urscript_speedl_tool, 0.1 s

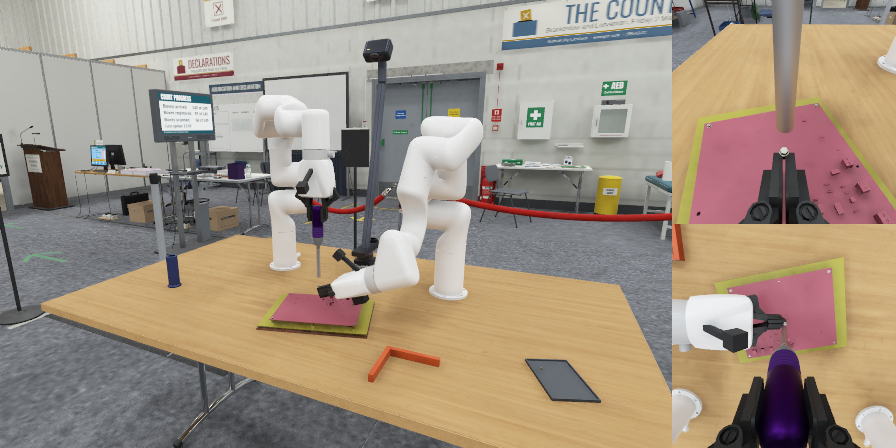R -55 229 1117, 0 100 -2, -93 1 36, 31. L -34 460 1104, -84 36 41, 44 0 90, 2. Camera 547, 0 23 97, 100 1 0

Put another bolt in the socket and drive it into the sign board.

speedl(in_tool([0.002, 0.009, 0.031, 0.00, 0.00, 0.00]), a=5) # right
rq_move(255) # right
speedl(in_tool([0.000, 0.000, 0.000, 0.00, 0.00, 0.00]), a=5) # left
rq_move(255) # left
